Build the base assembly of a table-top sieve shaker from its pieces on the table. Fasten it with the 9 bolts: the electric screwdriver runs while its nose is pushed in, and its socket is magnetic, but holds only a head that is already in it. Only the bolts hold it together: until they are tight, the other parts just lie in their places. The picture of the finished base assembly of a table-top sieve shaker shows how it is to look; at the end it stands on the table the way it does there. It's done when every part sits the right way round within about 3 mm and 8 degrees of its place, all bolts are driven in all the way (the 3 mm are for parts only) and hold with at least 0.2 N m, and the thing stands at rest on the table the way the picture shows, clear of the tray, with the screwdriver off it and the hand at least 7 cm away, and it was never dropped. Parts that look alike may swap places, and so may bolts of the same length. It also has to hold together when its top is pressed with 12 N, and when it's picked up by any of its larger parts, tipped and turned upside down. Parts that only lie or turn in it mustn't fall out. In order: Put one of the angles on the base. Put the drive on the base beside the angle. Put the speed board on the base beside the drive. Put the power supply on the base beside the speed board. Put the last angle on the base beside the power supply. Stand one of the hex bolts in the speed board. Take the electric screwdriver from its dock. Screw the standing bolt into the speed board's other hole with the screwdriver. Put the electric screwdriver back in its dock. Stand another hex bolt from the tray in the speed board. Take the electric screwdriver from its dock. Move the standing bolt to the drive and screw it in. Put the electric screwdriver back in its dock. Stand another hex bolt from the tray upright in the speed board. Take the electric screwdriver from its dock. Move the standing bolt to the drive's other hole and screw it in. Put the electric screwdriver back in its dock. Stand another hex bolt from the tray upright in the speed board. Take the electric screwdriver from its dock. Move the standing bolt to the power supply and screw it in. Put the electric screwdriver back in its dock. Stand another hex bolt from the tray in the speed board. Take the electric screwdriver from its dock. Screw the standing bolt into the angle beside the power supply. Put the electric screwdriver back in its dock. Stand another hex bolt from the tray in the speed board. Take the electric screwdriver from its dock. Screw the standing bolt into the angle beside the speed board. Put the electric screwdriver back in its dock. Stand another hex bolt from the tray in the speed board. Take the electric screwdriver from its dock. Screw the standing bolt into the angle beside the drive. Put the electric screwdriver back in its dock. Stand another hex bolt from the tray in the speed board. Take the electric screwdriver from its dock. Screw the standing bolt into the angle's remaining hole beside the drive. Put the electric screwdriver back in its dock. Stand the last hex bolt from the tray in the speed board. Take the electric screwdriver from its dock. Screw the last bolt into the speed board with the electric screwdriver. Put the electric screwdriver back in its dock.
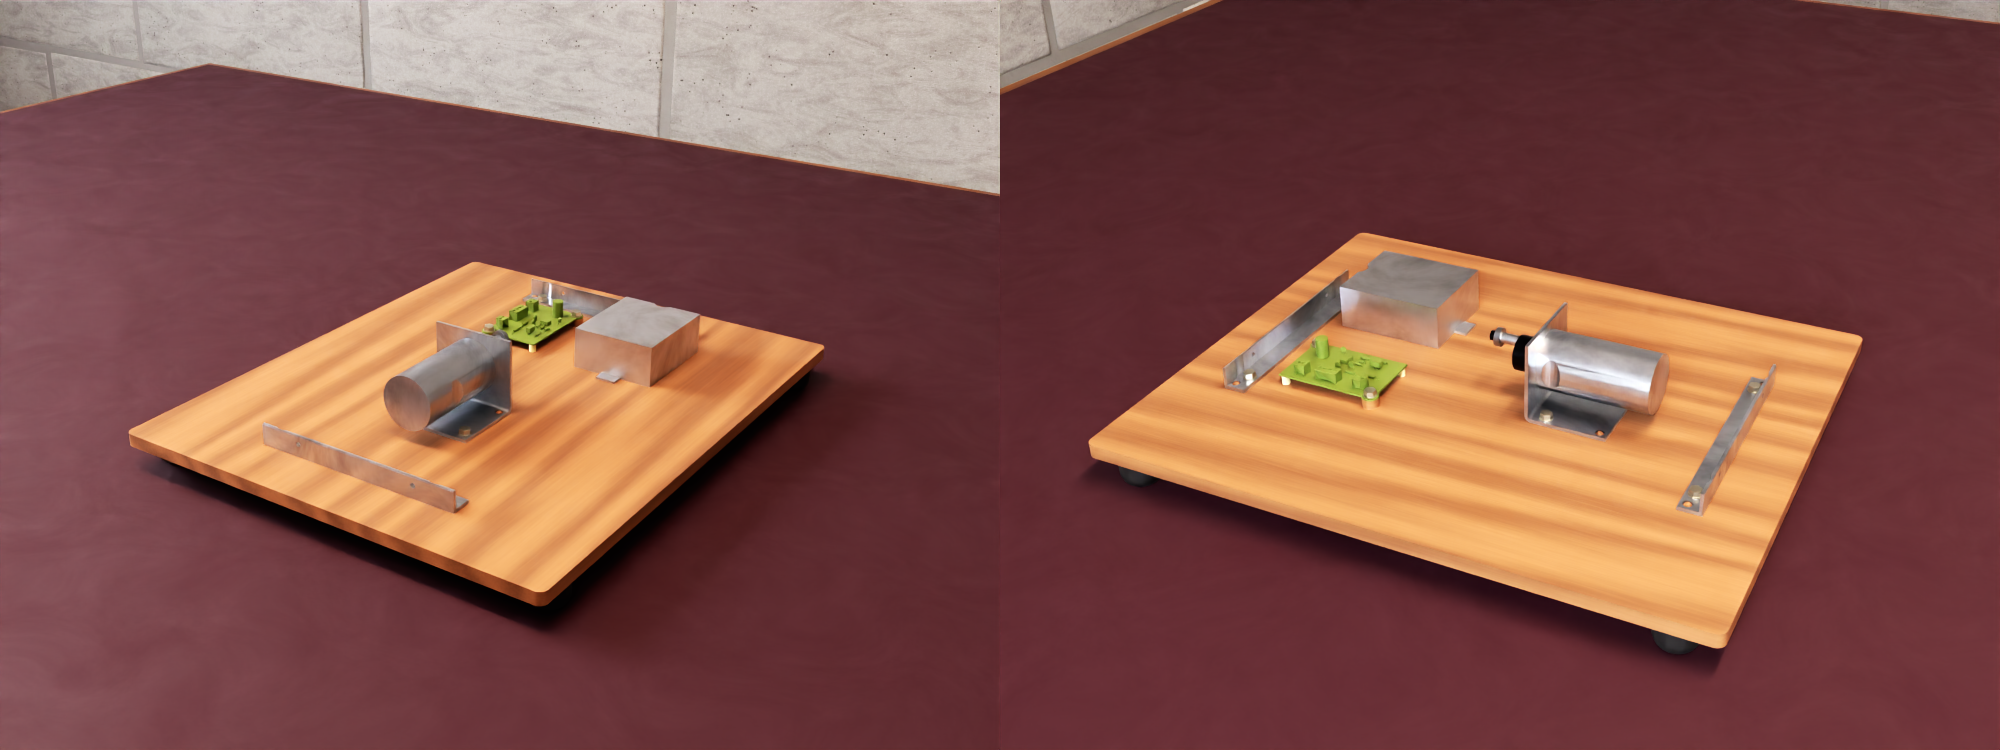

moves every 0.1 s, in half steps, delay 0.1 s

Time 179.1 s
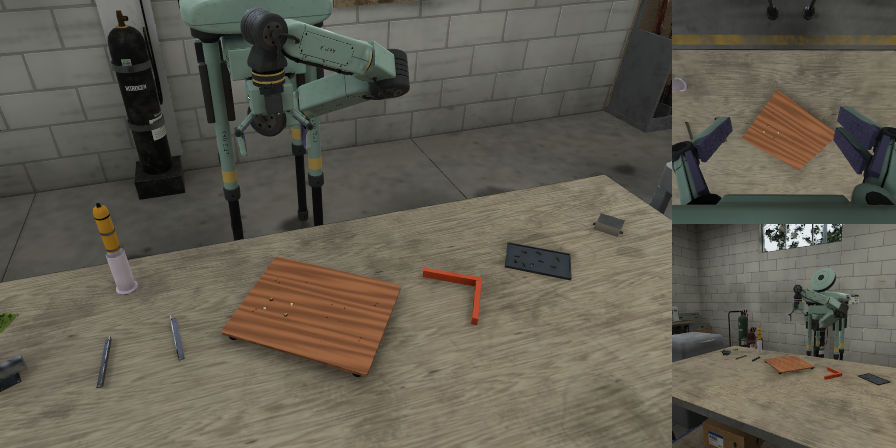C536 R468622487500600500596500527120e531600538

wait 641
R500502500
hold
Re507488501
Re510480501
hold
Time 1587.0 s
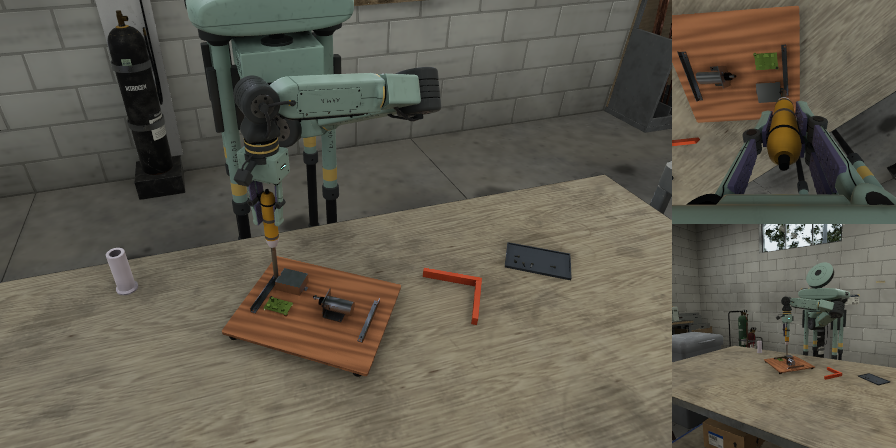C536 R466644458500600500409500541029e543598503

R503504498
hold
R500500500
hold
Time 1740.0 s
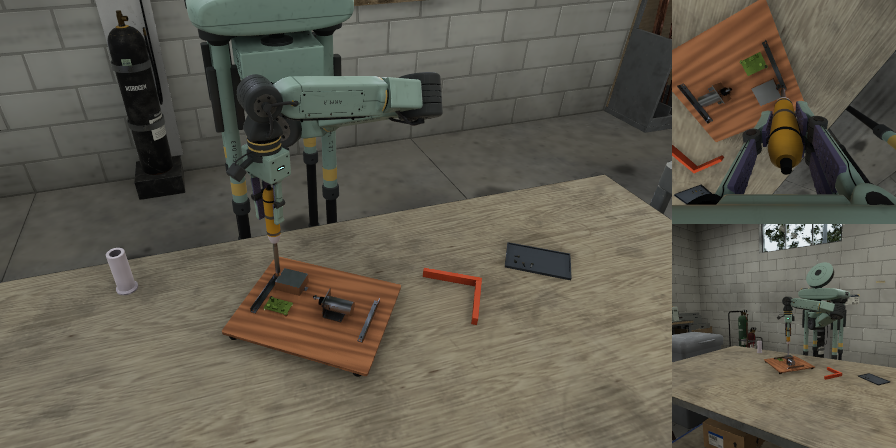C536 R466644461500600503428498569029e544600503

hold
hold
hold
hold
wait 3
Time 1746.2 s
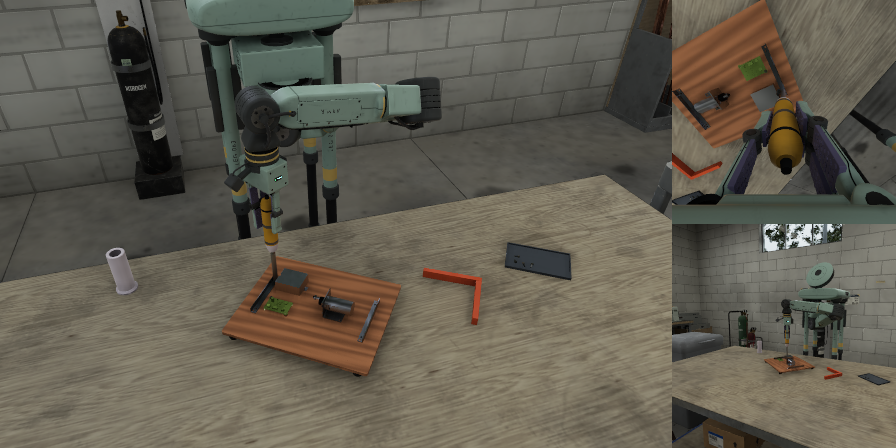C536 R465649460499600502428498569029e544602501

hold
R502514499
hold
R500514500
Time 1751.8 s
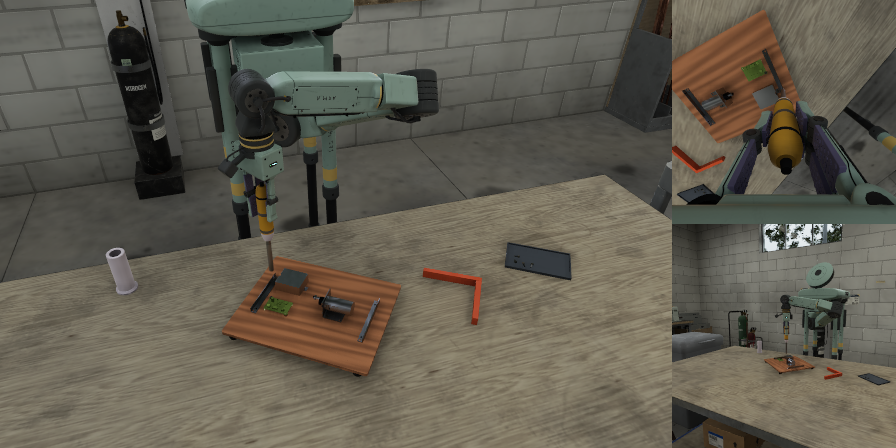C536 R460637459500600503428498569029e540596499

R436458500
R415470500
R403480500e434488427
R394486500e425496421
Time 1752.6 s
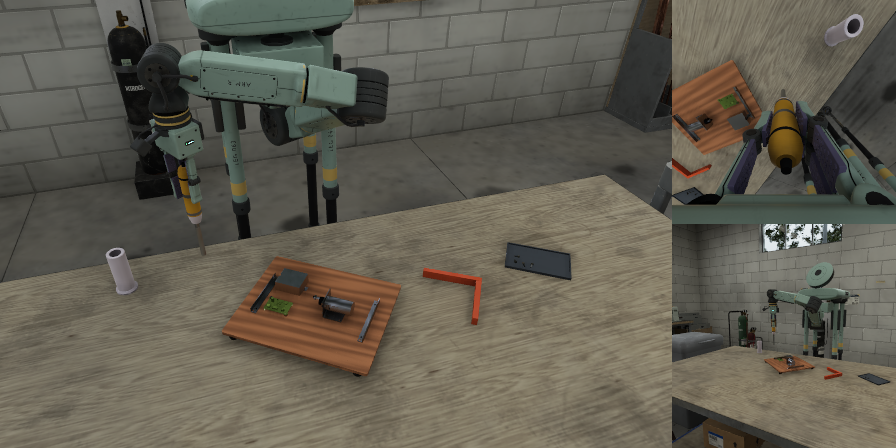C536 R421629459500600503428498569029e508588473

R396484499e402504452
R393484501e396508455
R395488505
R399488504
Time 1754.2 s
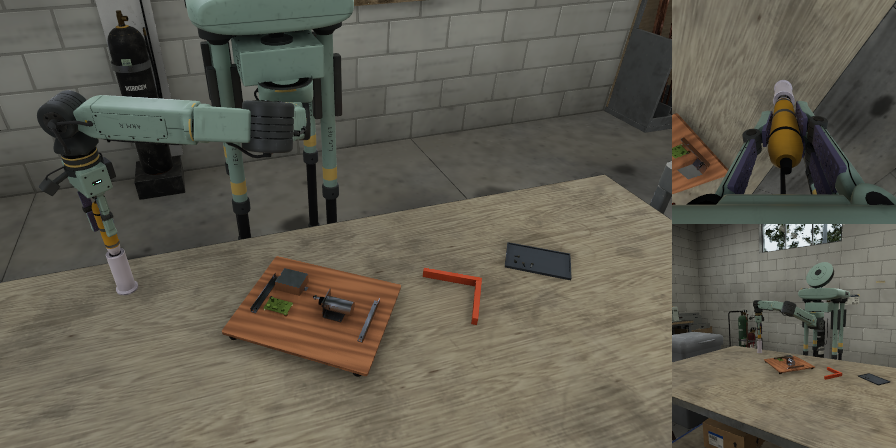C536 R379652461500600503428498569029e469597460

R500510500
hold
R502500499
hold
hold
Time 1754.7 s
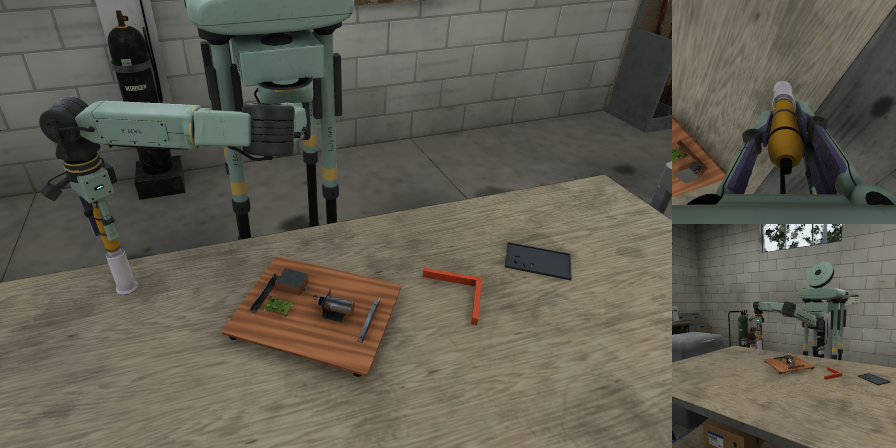C536 R379653460499600503428497569029e469598459

hold
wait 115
R500502500499500498527
hold
hold
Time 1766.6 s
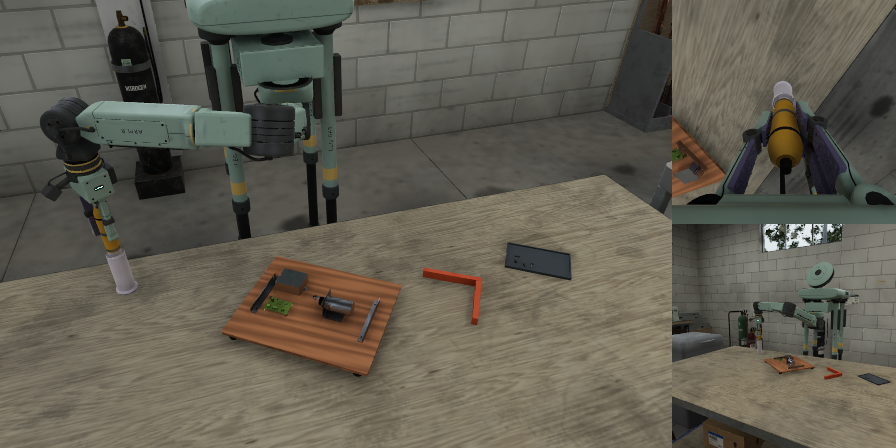C536 R379653460500600503428498569040e469598459

hold
hold
hold
hold
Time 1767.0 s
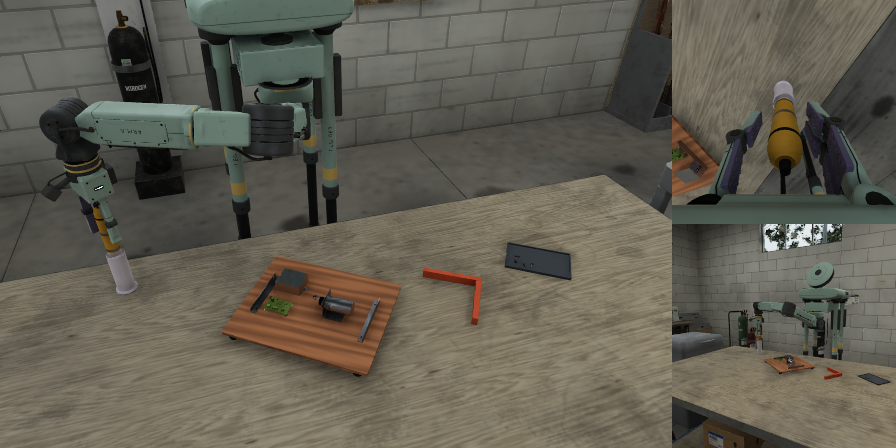C536 R379653460500600502428498569056e469598459

R501492502
R504484502
R501468502
R498454501
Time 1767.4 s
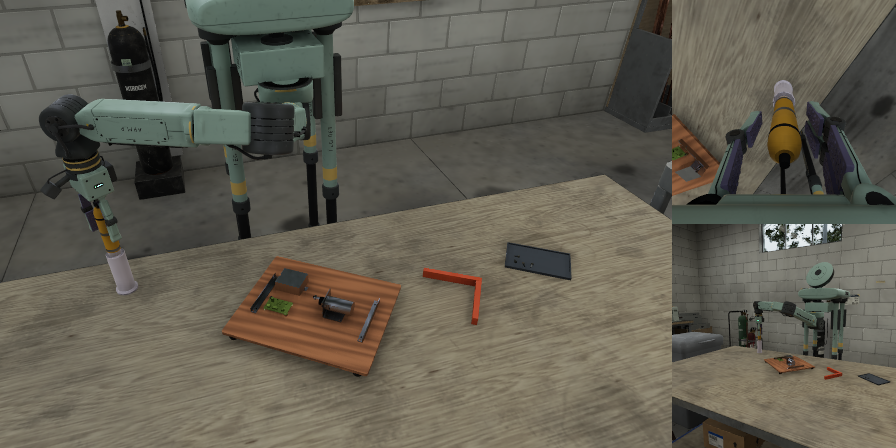C536 R379650461500600502428498569056e469596460

R497440499
R501432497
R506430499
R515436503500502500500e506480510
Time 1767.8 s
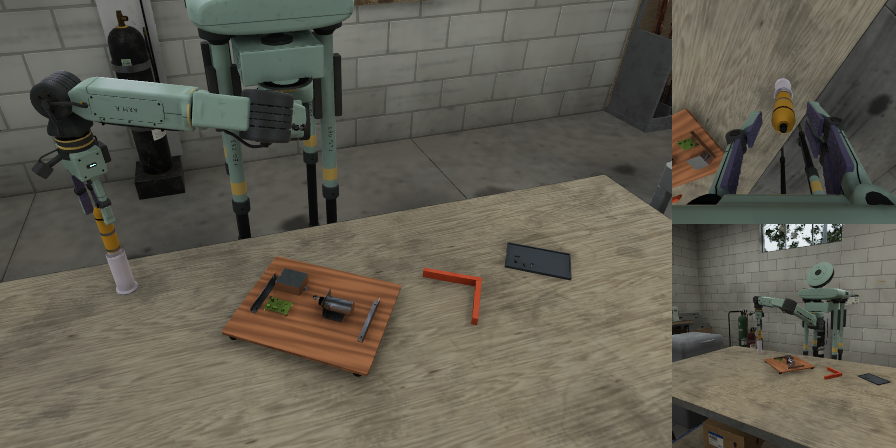C536 R379637461500600502428498569056e468590463

R534458504500504500500
R555480503500508500460
R572498505500510500460
R585512507502512499460
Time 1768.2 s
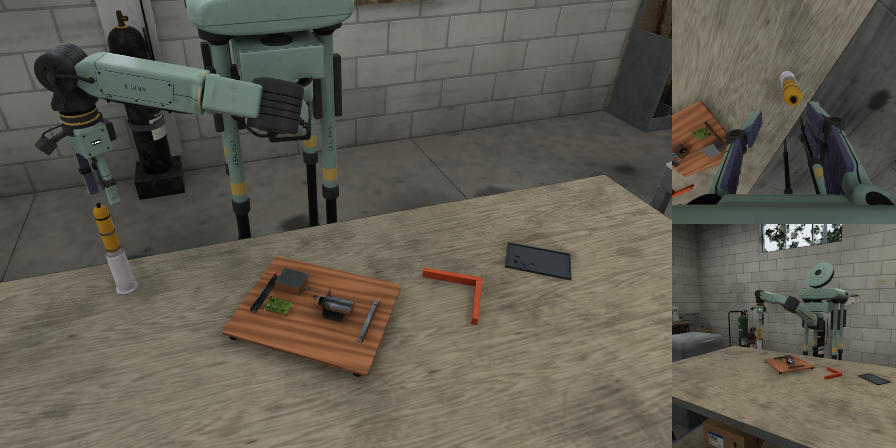C536 R388630461499600502431498573052e479589464

R597520509501514497465
R604522510501514497500
R605520512500514500500
R605518514500514500500e599538524
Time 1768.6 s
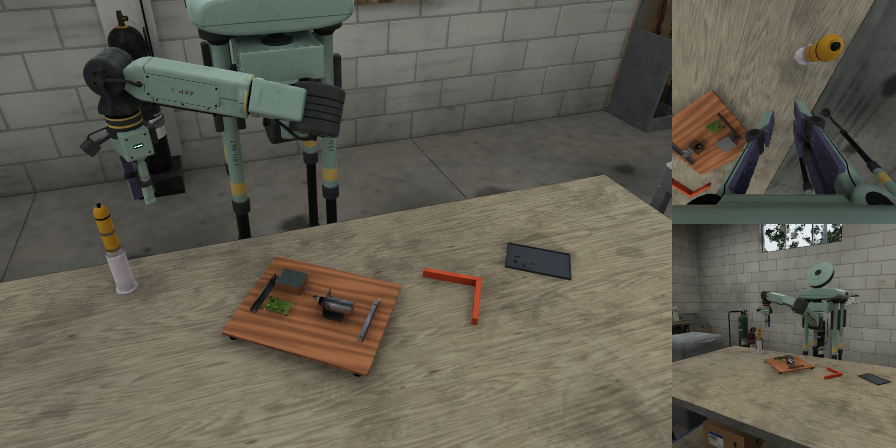C536 R409633463500600502439498579016e500593467

R606518516502514499500
R603520515502514499500
R599520513501514497500e589516555
R601520512501514497500e590508569
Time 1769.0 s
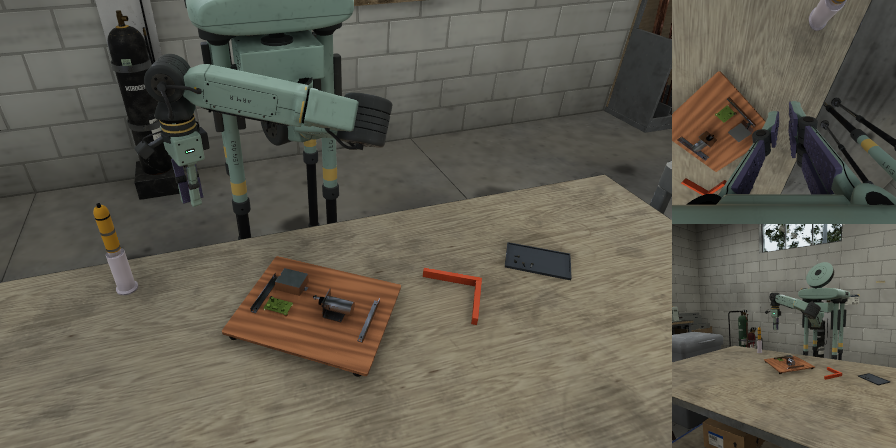C536 R432638466499600501448498585012e521601476

R604522513502514499500e590504582
R607524511502514499500e588504595
R609524510501514497500e581502606
R605522512501514497500e568498611
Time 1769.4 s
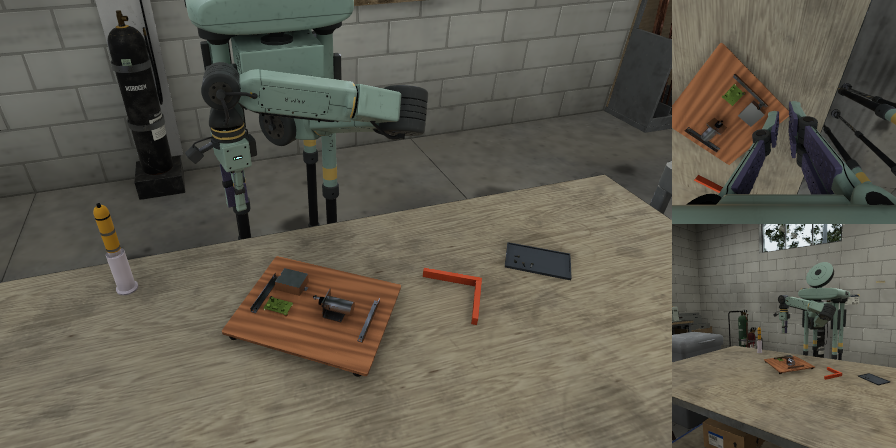C536 R455642468500600501457498590012e541602496

R606518513502514499500e562508610
R604516513500514500500e551508611
R601518512499514498500e540504611
R600518510499514498500e526500607
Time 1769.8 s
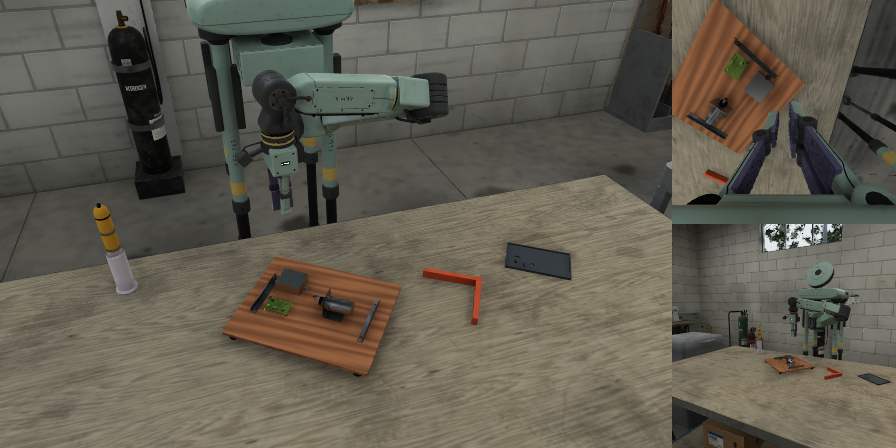C536 R477646470500600501467499594012e553604520

R600518510500514500500e520508601
R601522512502514499500e513506601
R601522512501514497500
R600516510499514498500e502508581
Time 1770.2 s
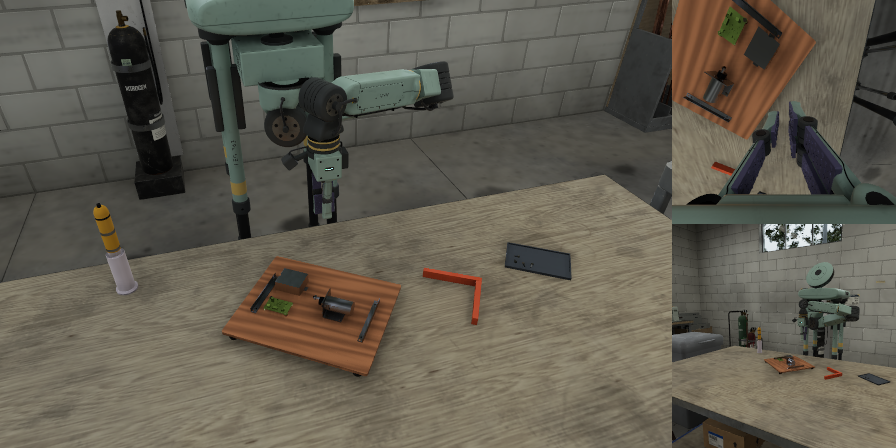C536 R499651472500600502477498597012e557607542

R602516509499514498500e498502577
R602518509499514498500e496506566
R599520508500514500500e491500558
R601522507499514498500
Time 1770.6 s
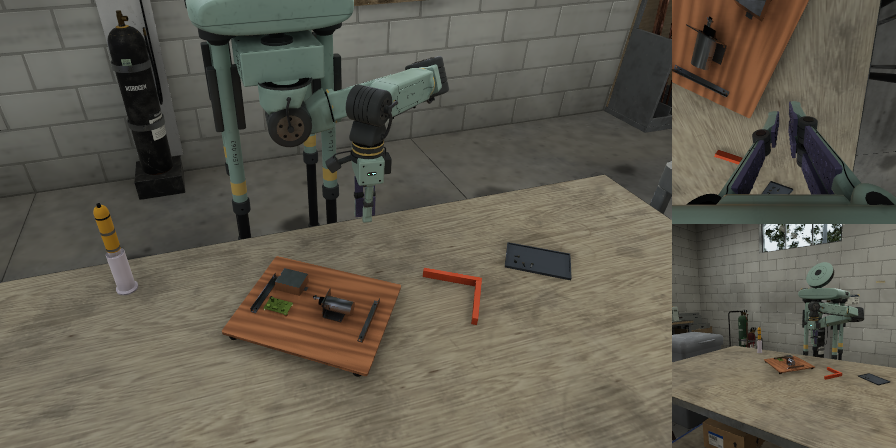C536 R524655474499600501489499599012e556608557

R603524511499514498500
R605524512499514498500
R604522510499514498500e499522526
R604520510499514498500
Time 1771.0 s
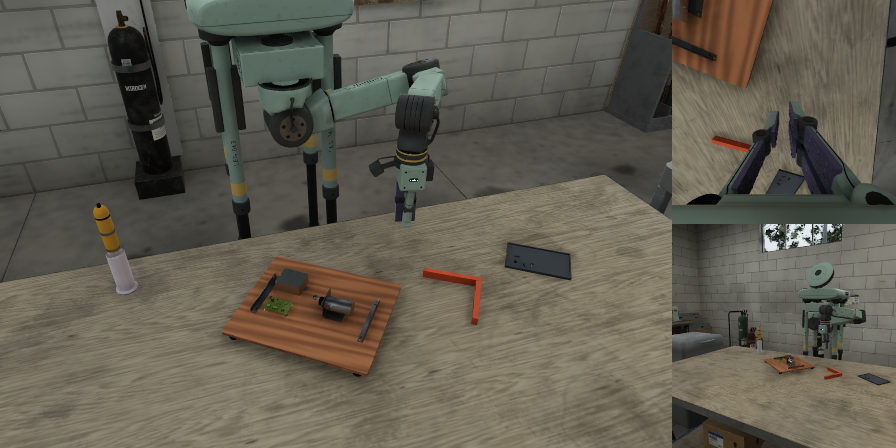C536 R544660476499600500498500600012e556614565

R600516510499512498500
R601516512501512497500
R605518512501514497500
R604520510500514500500
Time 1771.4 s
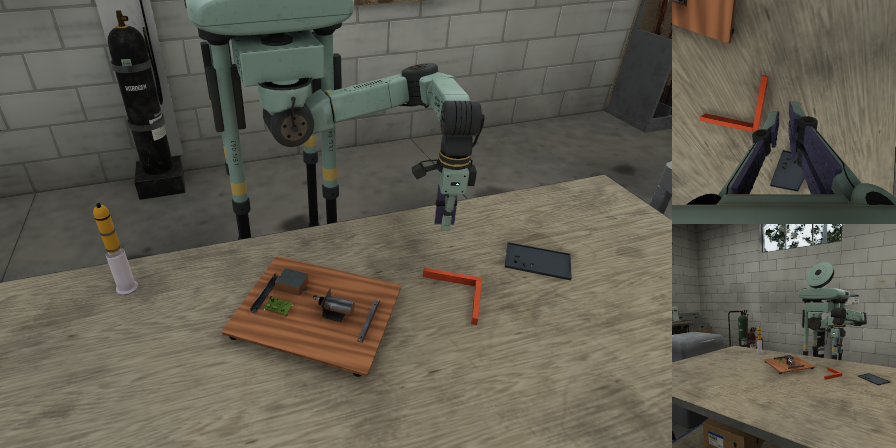C536 R566664478500600501508499600012e556618567

R606524509500514500500
R603526508499514498500
R601524507499514498500
R597522505499514498500
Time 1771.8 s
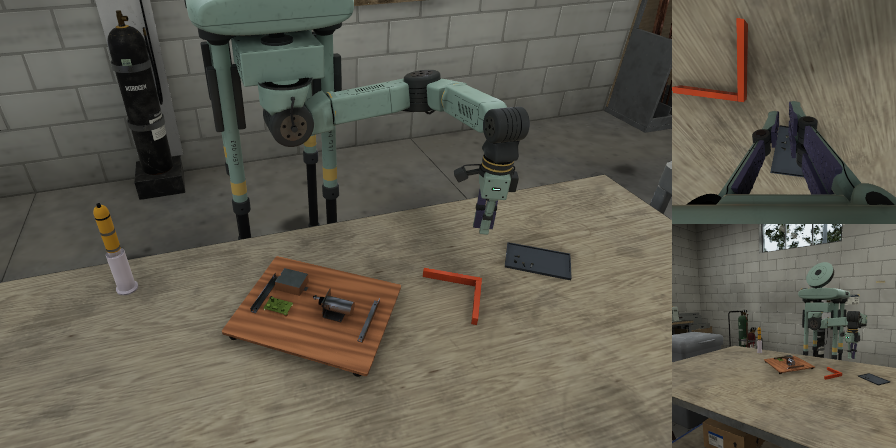C536 R590669481499600500518500598012e557621563

R590528504501512497500
R576538505501510497500
R560548505498508497500
R543554503498506497500
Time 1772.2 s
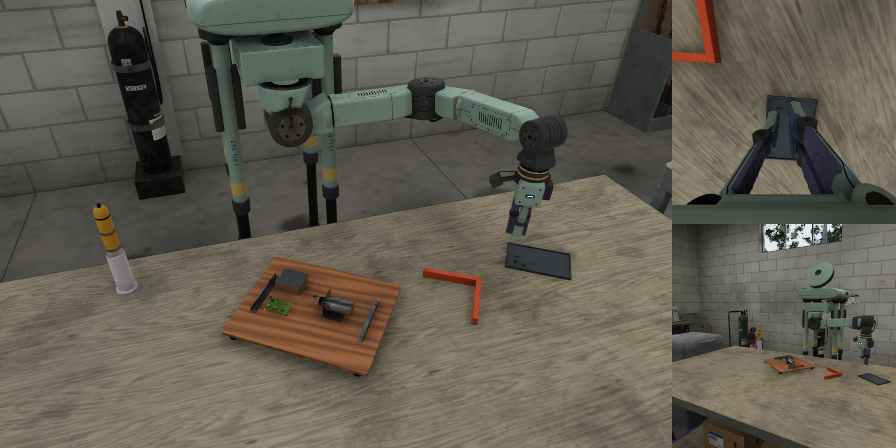C536 R608676482499600501527500596012e559625556

R527548499
R511534496
R504522495
hold
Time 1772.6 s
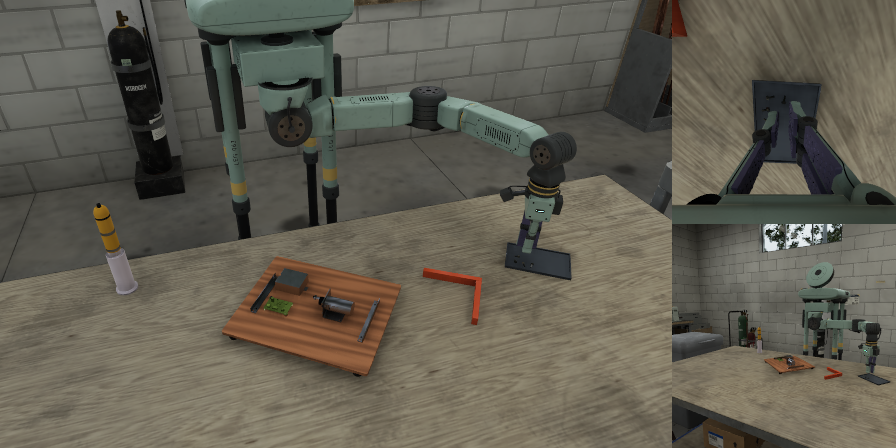C536 R613685483500600500529500596012e559628555

R499500498500500500500
hold
R500500500
hold
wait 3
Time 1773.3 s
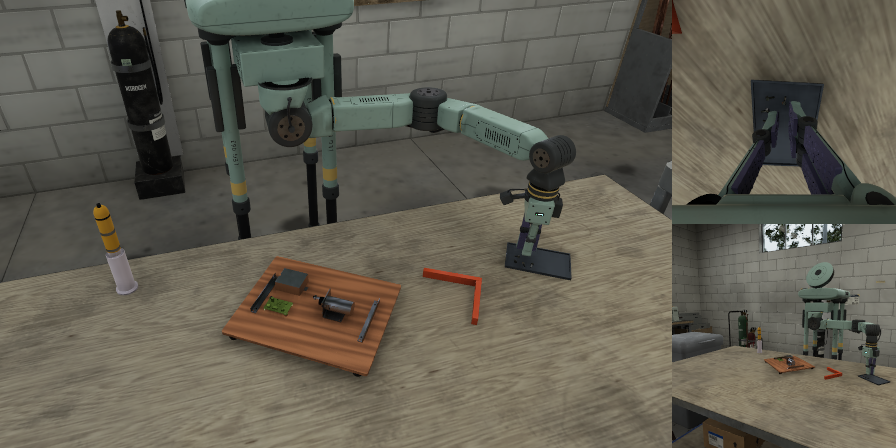C536 R613686482500600500529500596012e559629555

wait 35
R500500500500500500503
R497504502500500500503
R493510504500500500495
R491514505500502500500
R490514503
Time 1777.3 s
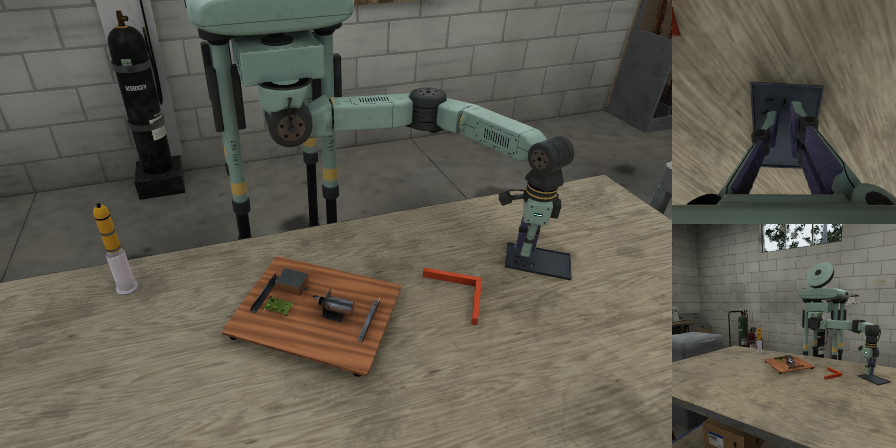C536 R612687483500600500529500596010e559629556

R492512502
R498510501
R500510500
R500508500
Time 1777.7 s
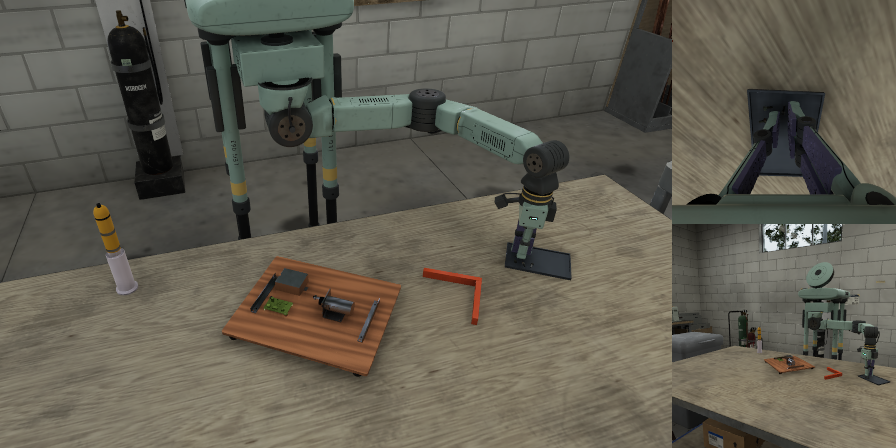C536 R611690483500600500529500596010e559631557

R500506500
R500504500
R499504498
R499502498500500500503
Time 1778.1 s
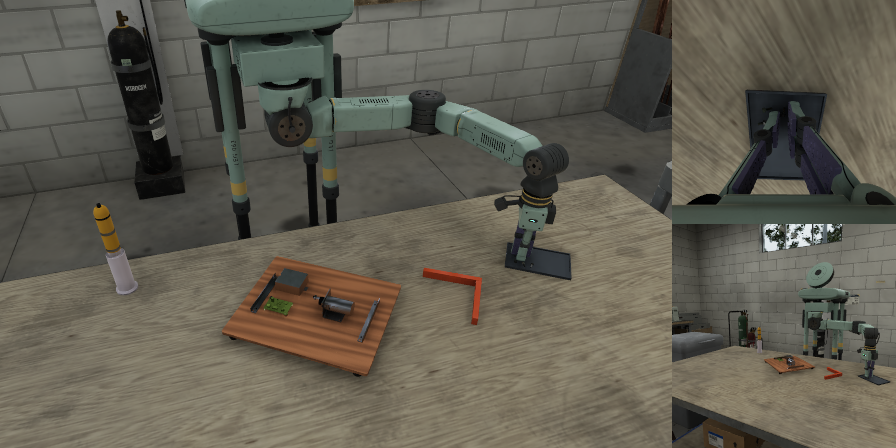C536 R611691483500600500529500596010e559631557

R500502500500500500497
hold
R500496500
R500500500
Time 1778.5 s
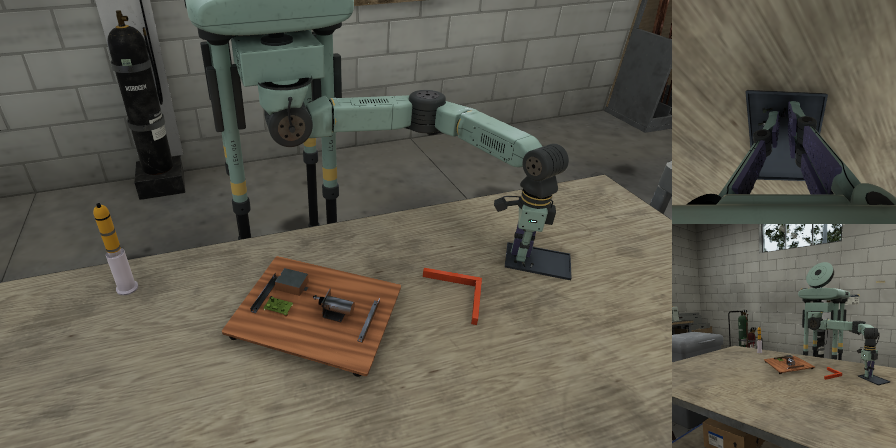C536 R611691483500600500529500596006e559631557

hold
hold
hold
hold
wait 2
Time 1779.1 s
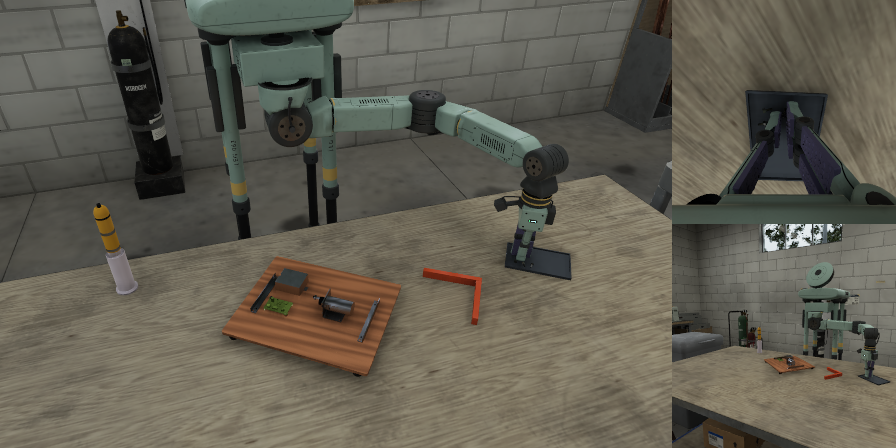C536 R611691483500600500529500596006e559631557

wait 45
R500498500
R500494500
R497484499500496500500
R494474497500488500500
R487466489500476500500
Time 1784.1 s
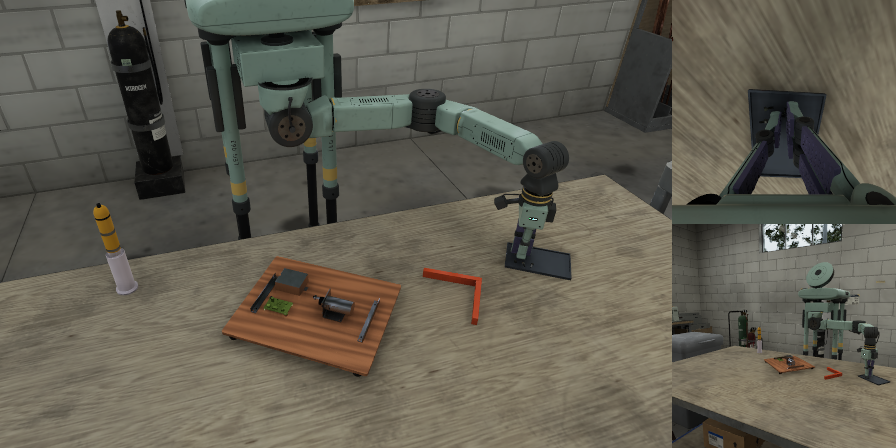C536 R610688483500600500526500597006e559630557

R477460479500462500500
R461462464500448500500
R443470452500438500500
R429484439500432500500
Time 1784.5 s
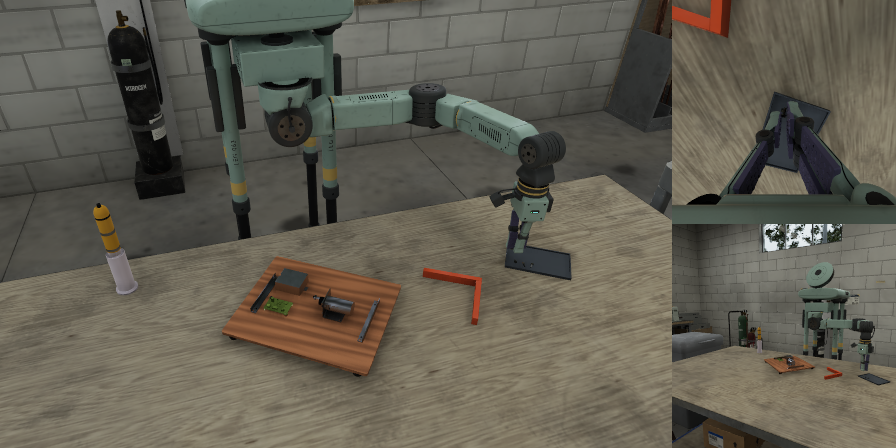C536 R600680474500600500482500598006e559625555

R426496434500430500500e504504470
R426500434499430503500
R424498431499428503500
R423500433500428500500
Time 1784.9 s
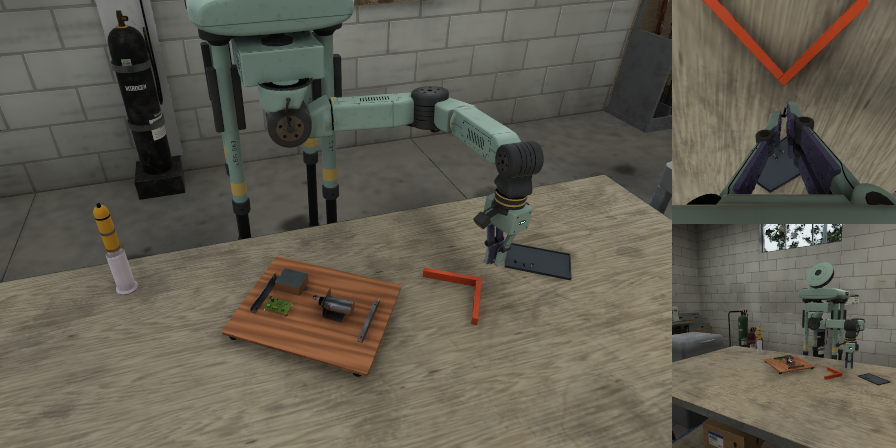C536 R585679461500600500439500580006e559626548

R421504434500430500500
R419500433500428500500
R415496431498426501500
R419496433498430501500
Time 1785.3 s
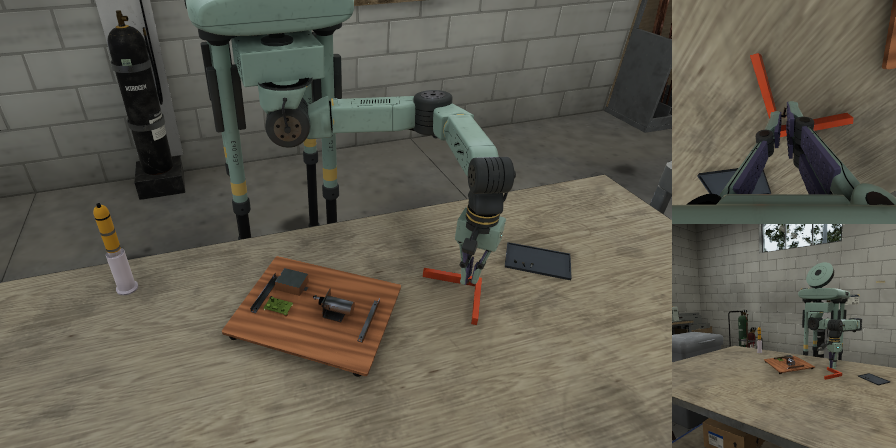C536 R567679447500600500407500538006e559624537

R419500433498428501500
R420500435500428500500
R420498435500430500500e488500433
R420498435500430500500
